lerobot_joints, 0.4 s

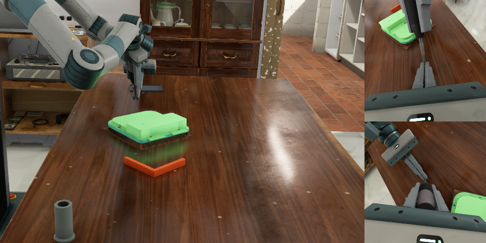R joints 46 36 -62 122 -115 77 35, 479 -32 138, 4 50 -87, 63 -68 -36, 35. L joints 34 38 -59 104 -97 58 -52, 487 34 50, -8 -73 -68, -99 11 0, 2. Torso joints 771. Base. Camera 544 -1973 654, 6 94 -33, 100 -5 4
{"right_j1.pos": 45.7, "right_j2.pos": 35.5, "right_j3.pos": -61.6, "right_j4.pos": 122.3, "right_j5.pos": -114.8, "right_j6.pos": 77.4, "right_j7.pos": 34.7, "right_grip.pos": 27, "left_j1.pos": 34.4, "left_j2.pos": 37.8, "left_j3.pos": -59.0, "left_j4.pos": 104.4, "left_j5.pos": -96.9, "left_j6.pos": 58.3, "left_j7.pos": -52.1, "left_grip.pos": 1, "t1.pos": 770.8, "forward.pos": 0.0, "left.pos": 0.0, "turn_left.pos": 0.0}

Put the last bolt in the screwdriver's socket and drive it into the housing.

{"right_j1.pos": 45.8, "right_j2.pos": 35.4, "right_j3.pos": -61.8, "right_j4.pos": 122.4, "right_j5.pos": -115.3, "right_j6.pos": 77.9, "right_j7.pos": 35.1, "right_grip.pos": 20, "left_j1.pos": 34.3, "left_j2.pos": 37.8, "left_j3.pos": -58.9, "left_j4.pos": 104.1, "left_j5.pos": -96.4, "left_j6.pos": 58.3, "left_j7.pos": -52.7, "left_grip.pos": 0, "t1.pos": 770.9, "forward.pos": 0.0, "left.pos": 0.1, "turn_left.pos": 0.0}
